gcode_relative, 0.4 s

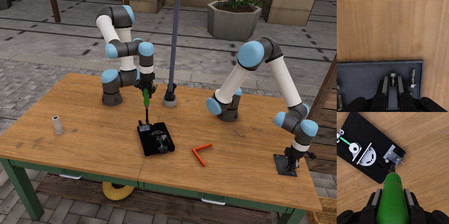R 326 -86 270, 1 0 -100, -43 -90 0, 33. L 486 747 28, 0 -1 -100, 100 0 0, 11. Camera 1505 226 1048, -79 -12 -60, -18 98 3

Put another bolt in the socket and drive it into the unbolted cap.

T1 G91 G1 X0.2 Y0.0 Z-0.9 A0.0 B0.0 C0.0 S23.6
T2 G91 G1 X0.0 Y0.0 Z0.0 A0.0 B0.0 C-0.5 S1.4
